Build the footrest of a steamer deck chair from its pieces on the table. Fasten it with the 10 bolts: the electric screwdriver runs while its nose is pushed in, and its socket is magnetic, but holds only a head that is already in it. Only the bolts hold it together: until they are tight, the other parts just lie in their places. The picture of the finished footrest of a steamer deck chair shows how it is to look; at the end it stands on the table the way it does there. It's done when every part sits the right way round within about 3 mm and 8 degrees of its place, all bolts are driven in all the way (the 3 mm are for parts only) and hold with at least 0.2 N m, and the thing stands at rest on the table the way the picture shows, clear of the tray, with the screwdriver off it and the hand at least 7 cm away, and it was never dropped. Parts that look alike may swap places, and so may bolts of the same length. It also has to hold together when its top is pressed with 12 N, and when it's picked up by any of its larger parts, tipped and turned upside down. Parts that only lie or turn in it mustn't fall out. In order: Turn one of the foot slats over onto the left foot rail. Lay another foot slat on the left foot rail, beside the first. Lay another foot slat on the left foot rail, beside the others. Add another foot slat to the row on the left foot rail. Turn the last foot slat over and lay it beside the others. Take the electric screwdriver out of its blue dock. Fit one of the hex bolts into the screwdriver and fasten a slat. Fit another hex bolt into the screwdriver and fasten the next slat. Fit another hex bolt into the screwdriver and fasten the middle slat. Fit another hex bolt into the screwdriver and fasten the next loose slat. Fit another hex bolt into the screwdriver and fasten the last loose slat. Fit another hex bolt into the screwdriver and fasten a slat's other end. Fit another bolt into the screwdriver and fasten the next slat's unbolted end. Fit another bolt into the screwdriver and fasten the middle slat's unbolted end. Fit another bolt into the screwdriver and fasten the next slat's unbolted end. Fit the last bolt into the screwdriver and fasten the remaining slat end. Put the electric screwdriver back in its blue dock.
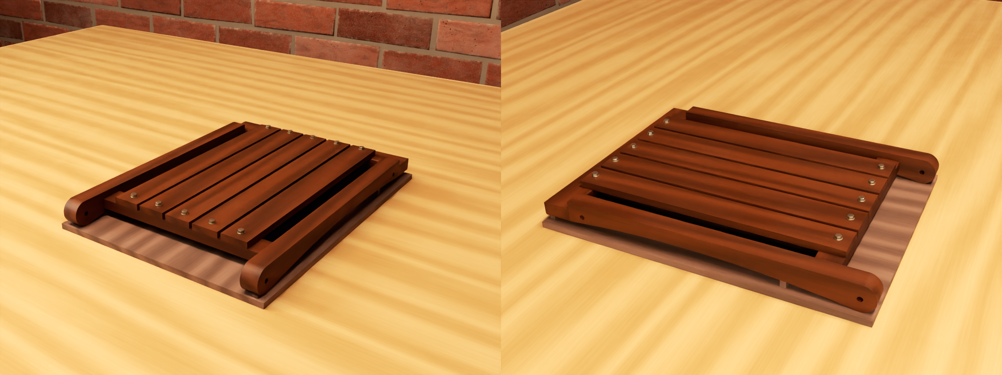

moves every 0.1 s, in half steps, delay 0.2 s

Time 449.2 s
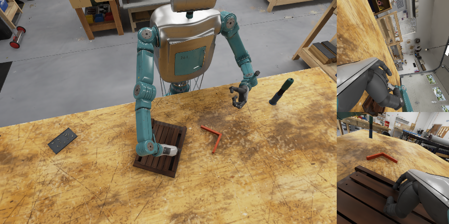C557 R500731340508591540596504473013t517528607i518566607m507545563e467667391 L576674385411465471486462591026t516481606i516425608m507456574e625702491

hold
hold
hold
hold
R500500500
hold
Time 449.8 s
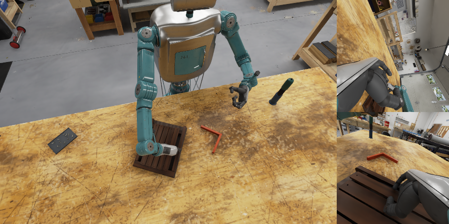C557 R499731341508591541596504473013t517528607i518566607m507545563e468665391 L576674385411465471486462591026t516481606i516425608m507456574e624702491

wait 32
Rt501506498i501493497
hold
hold
hold
Re496506499
R500500498
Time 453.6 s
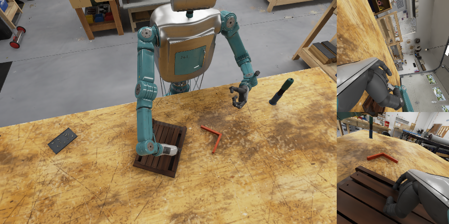C557 R499731341508591541596504473013t518527607i518566607m507545563e468665391 L576674385411465471486462591026t516481606i516425608m507456574e624702491

hold
hold
hold
hold
hold
hold
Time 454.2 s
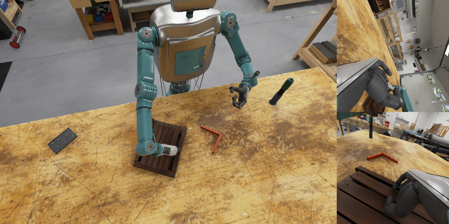C557 R500731340508591541596504473013t518527607i518566607m507545563e468666391 L576674385411465471486462591026t516481606i516425608m507456574e625702491

hold
hold
hold
hold
hold
Rt500507497
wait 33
R500498500e491508503
R500486500
R500476500
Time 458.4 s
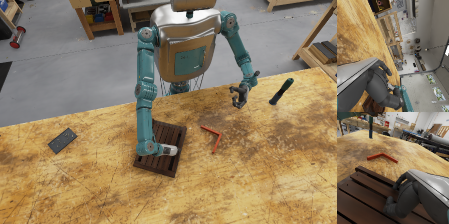C557 R500731340508591541596504473013t518527607i518566607m507545563e468666391 L576674385411465471486462591026t516481606i516425608m507456574e625702491

R500470500
R500470500
R500480500
hold
hold
